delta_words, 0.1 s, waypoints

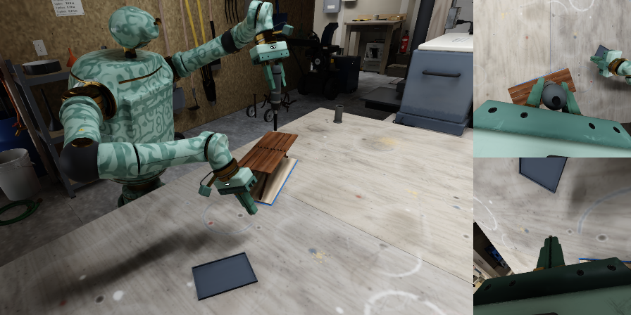R 11 503 608, 45 88 -15, -71 45 54, 2. L 112 227 867, 21 91 -34, -85 0 -53, 31. Base. Camera 601, -3 48 87, 100 6 0

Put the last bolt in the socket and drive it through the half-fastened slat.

R right 3 up 5 away 14 tipnear 4 ccw 9 tipright 2 close 2 L left 1 up 1 away 1 tipaway 0 close 31 B500500500
